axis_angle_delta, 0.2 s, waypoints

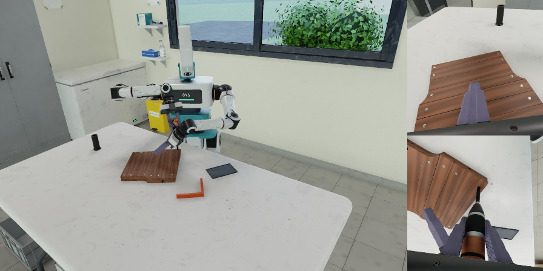R 423 -13 164, 47 26 -84, -50 87 -1, 36. L 551 -104 98, -1 -77 -64, -100 1 1, 0. Base. Camera 1914 384 875, -89 -14 -44, -14 99 -4

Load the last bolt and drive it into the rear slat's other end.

right position: -0.1 0.0 -0.4; rotation: 0.97 -0.23 0.10 0.1; gripper: 0.0
left position: 0.0 0.1 0.0; gripper: 0.3
base: 0.0 0.0 0.0
